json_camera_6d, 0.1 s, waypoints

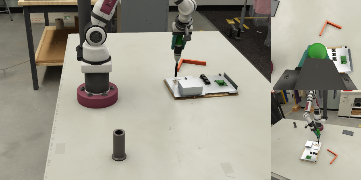R 189 -193 1580, -5 53 85, 100 -1 6, 33. Camera 1496, 2 -88 -47
{"arm": {"position": [0.189, -0.193, 1.580], "rotation": [-0.038, -0.847, 0.530, 0.998, -0.005, 0.063], "gripper": 0.033}}

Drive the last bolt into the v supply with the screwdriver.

{"arm": {"position": [0.189, -0.184, 1.585], "rotation": [-0.038, -0.847, 0.529, 0.998, -0.005, 0.063], "gripper": 0.024}}
